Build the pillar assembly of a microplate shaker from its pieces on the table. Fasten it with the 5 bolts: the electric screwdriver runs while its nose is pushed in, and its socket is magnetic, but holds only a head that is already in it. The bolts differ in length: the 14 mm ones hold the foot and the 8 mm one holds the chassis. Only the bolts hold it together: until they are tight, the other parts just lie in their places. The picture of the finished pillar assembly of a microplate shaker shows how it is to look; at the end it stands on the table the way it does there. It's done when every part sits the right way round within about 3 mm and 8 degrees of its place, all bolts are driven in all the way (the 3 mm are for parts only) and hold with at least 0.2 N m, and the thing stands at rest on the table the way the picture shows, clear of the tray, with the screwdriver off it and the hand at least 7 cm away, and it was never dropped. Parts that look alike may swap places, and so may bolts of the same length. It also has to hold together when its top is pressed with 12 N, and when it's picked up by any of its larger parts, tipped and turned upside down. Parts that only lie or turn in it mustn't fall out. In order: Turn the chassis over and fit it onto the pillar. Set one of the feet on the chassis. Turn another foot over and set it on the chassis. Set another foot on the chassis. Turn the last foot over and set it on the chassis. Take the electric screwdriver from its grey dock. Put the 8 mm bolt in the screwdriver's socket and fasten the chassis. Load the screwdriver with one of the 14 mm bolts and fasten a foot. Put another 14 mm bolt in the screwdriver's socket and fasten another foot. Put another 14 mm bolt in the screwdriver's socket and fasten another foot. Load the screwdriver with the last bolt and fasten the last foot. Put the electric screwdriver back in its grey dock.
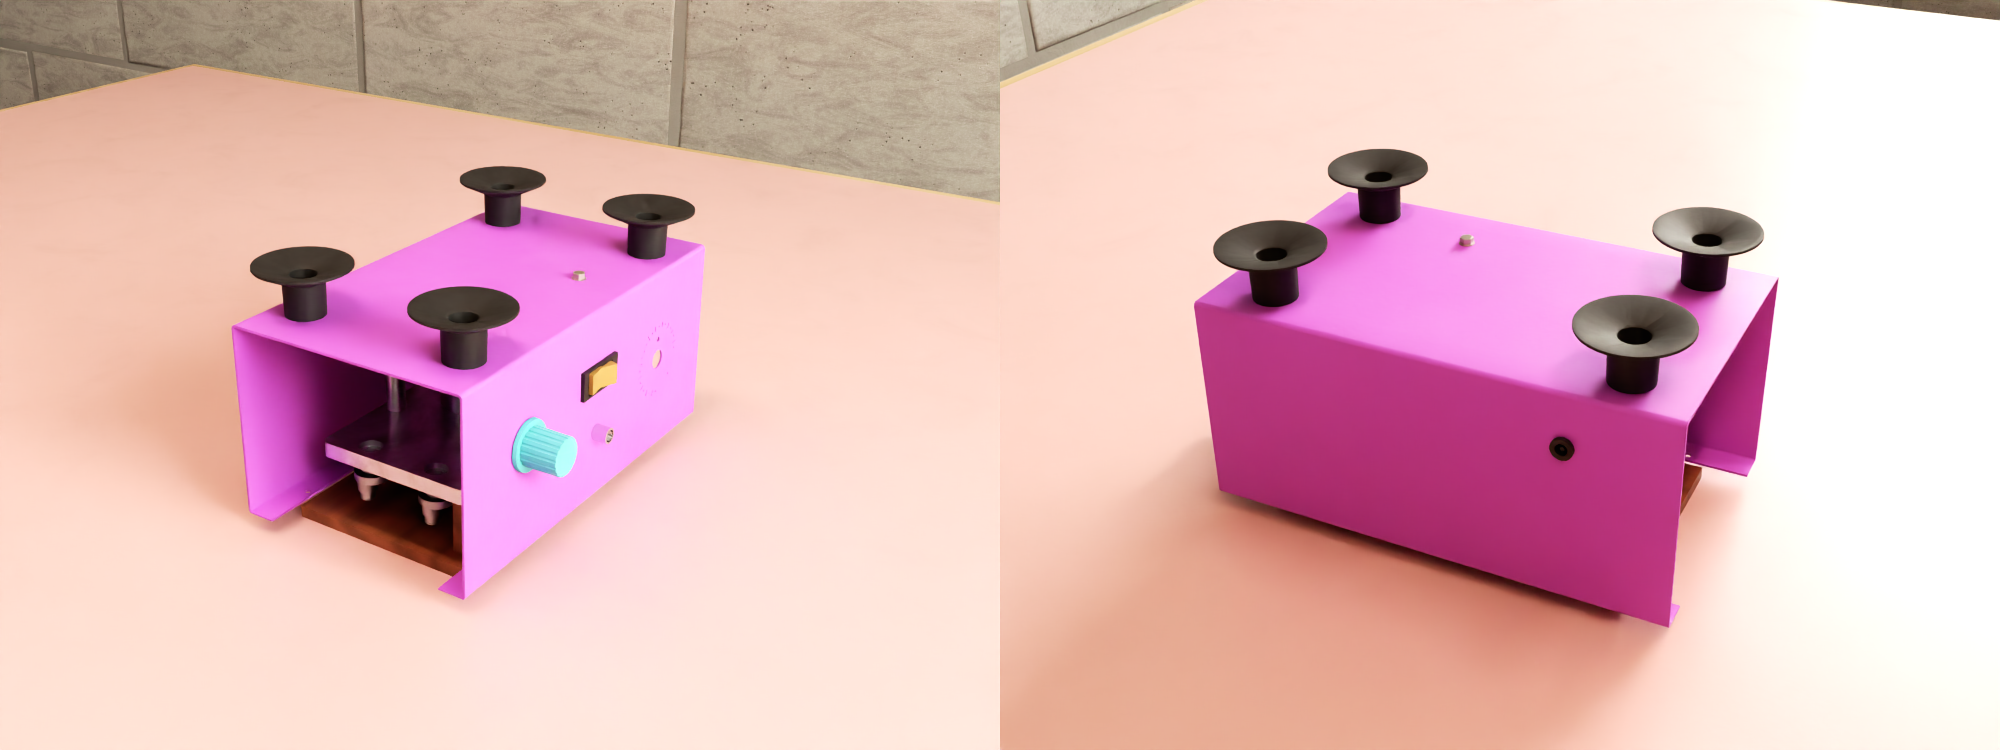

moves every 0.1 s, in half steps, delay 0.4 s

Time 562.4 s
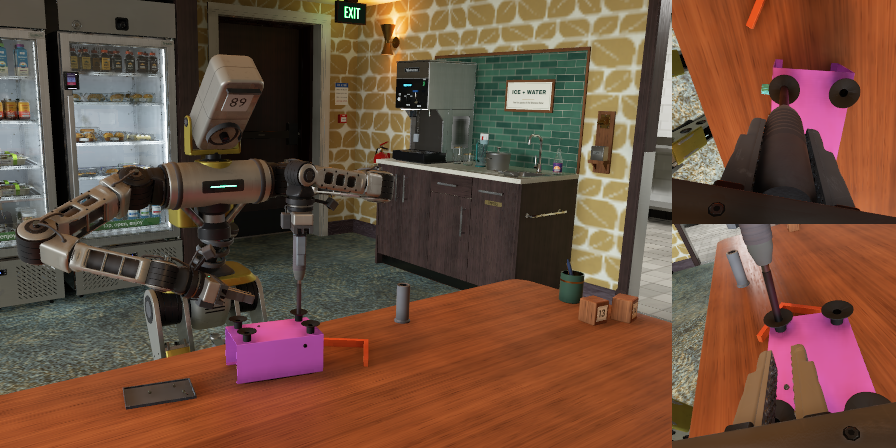C511 R454612610584536540544496410014e337575595 L481594626499600500519500402032e532553676

hold
hold
hold
hold
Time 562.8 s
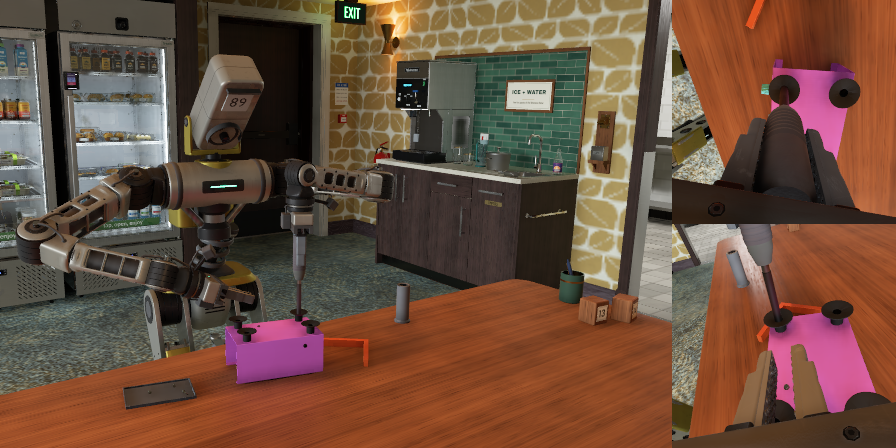C511 R454612610584536540544496410014e337575595 L481594626499600500519500402032e532553676

hold
hold
hold
hold
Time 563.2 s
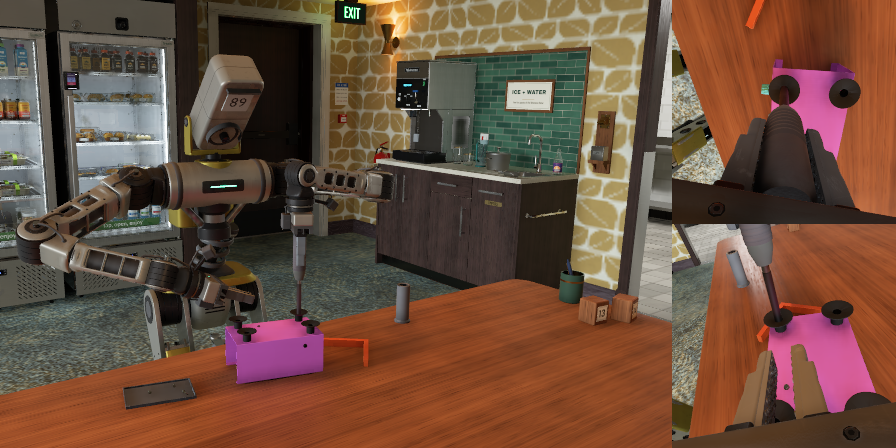C511 R454612610584536540544496410014e337575595 L481594626499600500519500402032e532553676

hold
hold
L498508499
hold
